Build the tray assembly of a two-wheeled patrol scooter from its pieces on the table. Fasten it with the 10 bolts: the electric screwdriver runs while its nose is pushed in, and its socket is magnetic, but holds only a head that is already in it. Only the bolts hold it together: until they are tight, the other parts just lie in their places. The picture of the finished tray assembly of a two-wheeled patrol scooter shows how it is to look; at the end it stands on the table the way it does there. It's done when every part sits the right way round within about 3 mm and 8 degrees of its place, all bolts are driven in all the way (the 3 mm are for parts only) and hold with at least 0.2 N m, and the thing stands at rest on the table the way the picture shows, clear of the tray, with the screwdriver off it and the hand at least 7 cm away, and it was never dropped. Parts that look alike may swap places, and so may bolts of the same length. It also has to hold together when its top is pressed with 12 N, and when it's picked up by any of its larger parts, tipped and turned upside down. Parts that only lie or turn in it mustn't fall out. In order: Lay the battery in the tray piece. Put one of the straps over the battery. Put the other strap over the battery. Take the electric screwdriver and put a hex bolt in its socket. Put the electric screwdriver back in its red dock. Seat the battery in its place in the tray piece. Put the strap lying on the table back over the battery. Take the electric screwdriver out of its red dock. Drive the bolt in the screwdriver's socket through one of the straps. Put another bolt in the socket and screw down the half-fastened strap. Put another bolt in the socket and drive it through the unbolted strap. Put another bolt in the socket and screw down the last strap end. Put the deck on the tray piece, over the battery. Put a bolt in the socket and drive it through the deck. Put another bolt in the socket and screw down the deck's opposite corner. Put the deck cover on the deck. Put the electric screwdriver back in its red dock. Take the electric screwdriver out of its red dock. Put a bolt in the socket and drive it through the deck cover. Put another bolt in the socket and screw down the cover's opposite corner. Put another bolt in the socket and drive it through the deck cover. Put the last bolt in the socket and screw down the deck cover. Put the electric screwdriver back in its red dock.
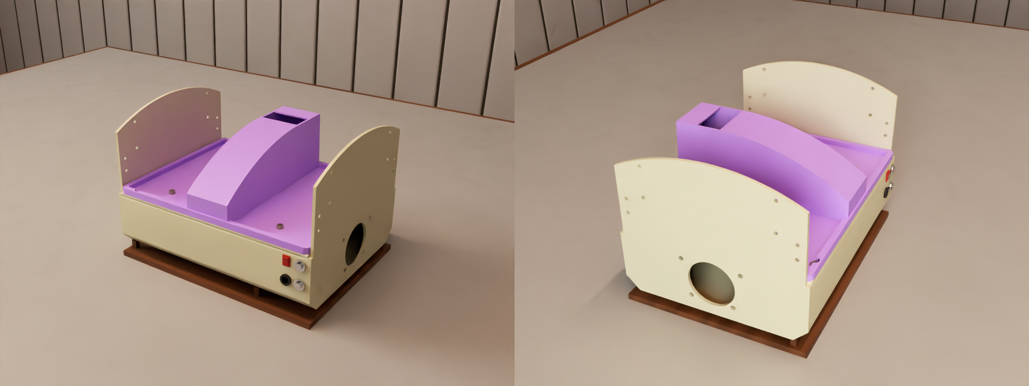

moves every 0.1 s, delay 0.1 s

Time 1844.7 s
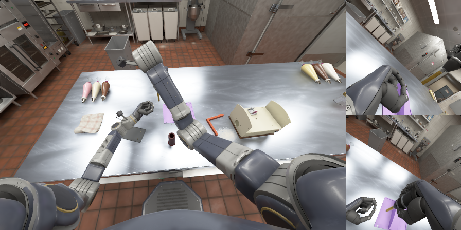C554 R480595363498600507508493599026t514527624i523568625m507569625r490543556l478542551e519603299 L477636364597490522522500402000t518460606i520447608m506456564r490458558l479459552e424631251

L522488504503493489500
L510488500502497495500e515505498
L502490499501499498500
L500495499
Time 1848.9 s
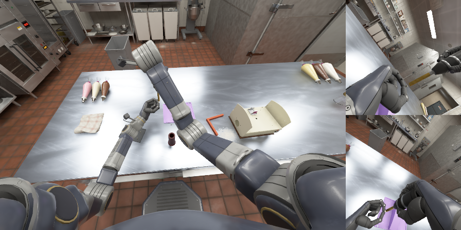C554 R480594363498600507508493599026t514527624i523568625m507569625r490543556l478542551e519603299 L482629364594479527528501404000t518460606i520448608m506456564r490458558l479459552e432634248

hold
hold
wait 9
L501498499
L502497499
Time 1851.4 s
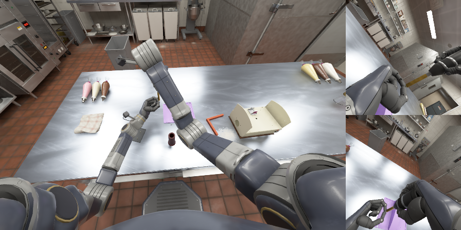C554 R480594363498600507508493599026t514527624i523568625m507569625r490543556l478542551e519602299 L482626364594479527528501404000t517460606i519447607m506456564r490458558l479459552e432634248

L500506499
L500507500
hold
hold
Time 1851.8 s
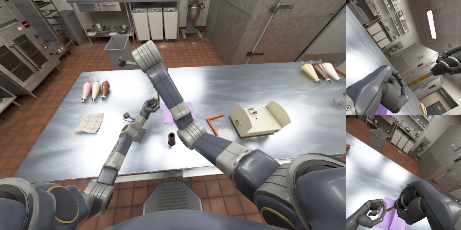C554 R480595363498600507508493599026t514527624i523568625m507569625r490543556l478542551e519603299 L482629364594479527528501404000t519460606i519447607m506456564r490458558l479459552e432634249

L500500498
Li501503499
hold
hold
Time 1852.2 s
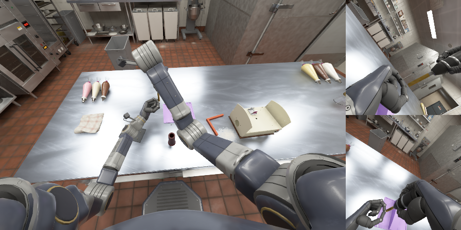C554 R480594363498600507508493599026t514527624i523568625m507569625r490543556l478542551e519603299 L482629364594479527528501404000t519461606i520448607m506456564r490458558l479459552e432634249

Li500503498
hold
hold
Rt504529489
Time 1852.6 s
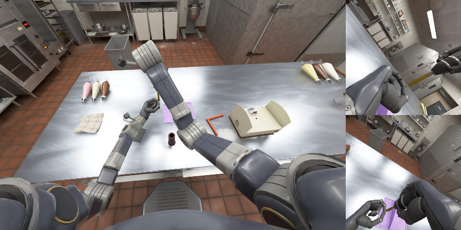C554 R480594363498600507508493599026t514527624i523568625m507569625r490543556l478542551e519603299 L482629364594479527528501404000t519461607i519448607m506456564r490458558l479459552e432634248

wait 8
L500498499
L500497499
Lt500497498
L501498498
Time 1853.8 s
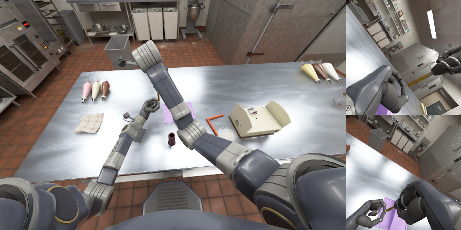C554 R480594363498600507508493599026t514527624i523568625m507569625r490543556l478542551e519603299 L482628364594479527528501404000t519461606i519448607m506456564r490458558l479459552e432634248

hold
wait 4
Lt500496498
Lt500492496i501507497m500500501
Lt501487492i502511493
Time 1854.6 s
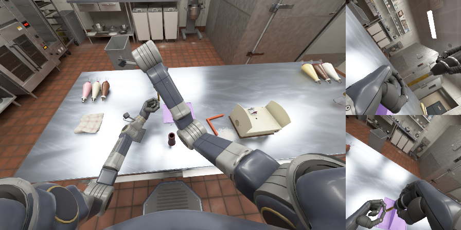C554 R480594363498600507508493599026t514527624i523568625m507569625r490543556l478542551e519603299 L482628364594479527528501404000t519461606i519448607m506456564r490458558l479459552e432634248

Lt501486491i503512492m500499499r499499499l500500499
Li503513491
Lt501486492l500499499
Lm500500499r500499499
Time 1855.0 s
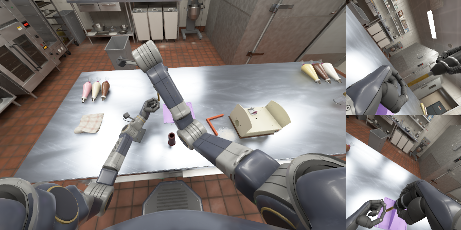C554 R480594363498600507508493599026t514527624i523568625m507569625r490543556l478542551e519603299 L482628364594479527528501404000t518460607i519448608m506455564r490457557l478458551e432634248

hold
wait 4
Rt505529489
hold
Rt504529489
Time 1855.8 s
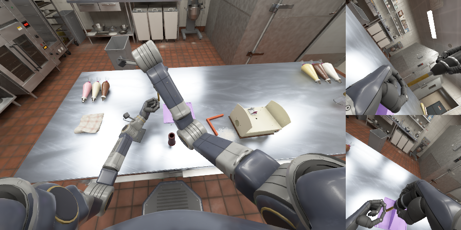C554 R480594363498600507508493599026t515527624i523568625m507569625r490543556l478542551e519603299 L482628364594479527528501404000t518460607i519448608m506455563r490457556l478458551e432634248

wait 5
Rt503529489
hold
hold
hold
L501499499
L501498499
L501497499
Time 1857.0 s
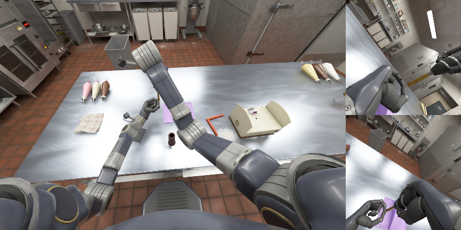C554 R480594363498600507508493599026t515527624i523568625m507569625r490543556l478542551e519603299 L482628364594479527528501404000t518460607i519448608m506455563r490457556l478458551e432634248

L501495499
Rt502529489 L501494499
L501494498
Rt503529489 L501494498
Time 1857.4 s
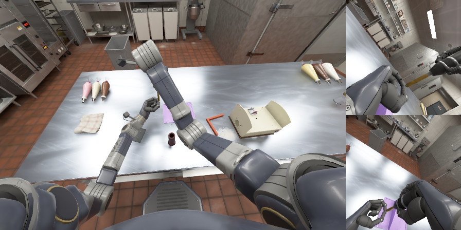C554 R480594363498600507508493599026t514527624i523568625m507569625r490543556l478542551e519602299 L482627364594479527528501404000t517460607i519447608m506455563r490457556l478458551e432634248

Ri498486496 L501493499
L500492499
L500492498
L501493498
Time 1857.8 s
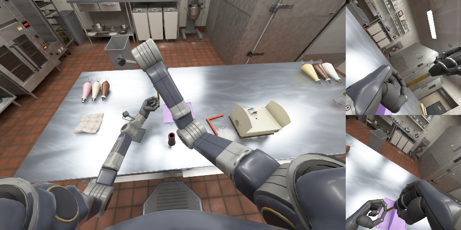C554 R480593363498600507508493599026t513527624i523568625m507569625r490543556l478542551e519602299 L482625364594479528528501404000t517460607i519447608m506455563r490457556l478458551e432634248

L502493499
L501493499
Rt505529489
hold
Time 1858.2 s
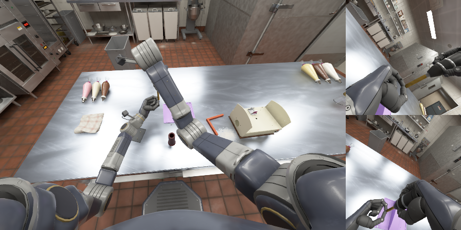C554 R480593363498600507508493599026t513527623i523568625m507569625r490543556l478542551e519602299 L482624364594479527528500404000t517459606i519447608m506455563r490457556l478458551e432634248

L501498499
L501501499
L501503498
L501504499500500500500
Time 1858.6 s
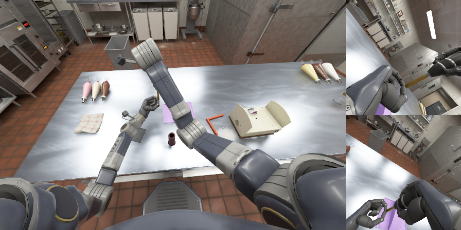C554 R480593363498600507508493599026t513527624i523568625m507569625r490543556l478542551e519602299 L482625364594479527528501404000t517459607i519447608m506455563r490457556l478458551e432634248

L501503499
hold
hold
Rt505529489 L501499499
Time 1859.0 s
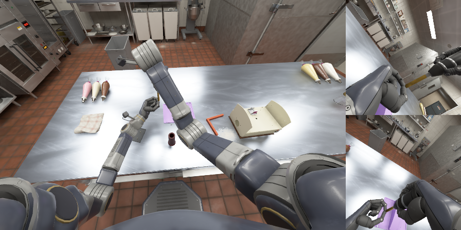C554 R480594363498600507508493599026t514527624i523568625m507569625r490543556l478542551e519602299 L482626364594479527528501404000t517459607i519447608m506455563r490457556l478458551e432634248

hold
hold
hold
L501499499t502490494i503511493
L501500499t502493495i502509494
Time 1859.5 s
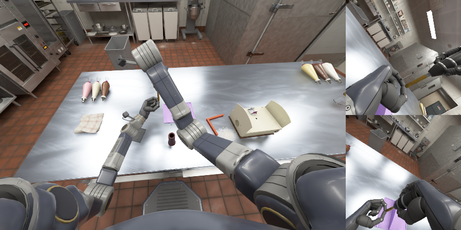C554 R480594363498600507508493599026t514527624i523568625m507569625r490543556l478542551e519602299 L482626364594479527528501404000t517459607i519447608m506455563r490457556l478458551e432634248

Lt501495496i501507495
L501500499t501496497i501506496
Lt501496498i501505497
Lt501497499i501504498
